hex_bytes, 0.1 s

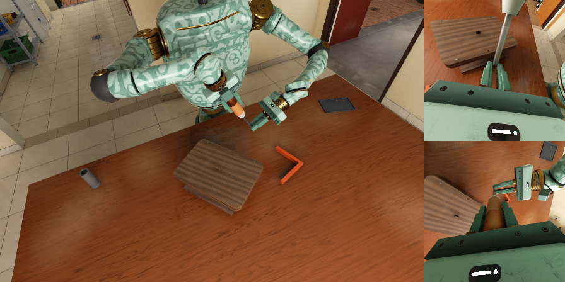R 19 530 620, 39 91 16, 84 -42 34, 34. L 89 670 646, -80 50 -32, -37 -1 93, 10. Base. Camera 840, -9 75 65, 99 11 0

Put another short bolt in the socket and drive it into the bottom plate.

7CD7BE7DF8257FE801C727F98017AA801807809EEC800800800
